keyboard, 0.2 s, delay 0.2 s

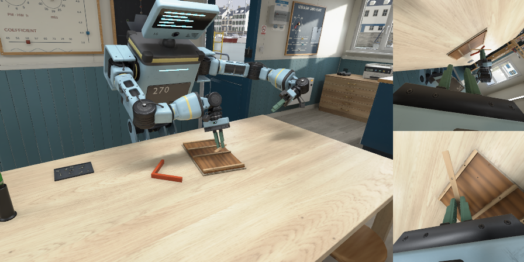R 125 466 1005, 22 91 -34, -92 31 24, 10. L 440 362 1278, -76 56 -32, -11 -60 -79, 28. Base. Camera 1321, 1 37 93, 100 -3 0

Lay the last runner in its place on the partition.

R> a1 f3 s3 i3 e8 j1 x10
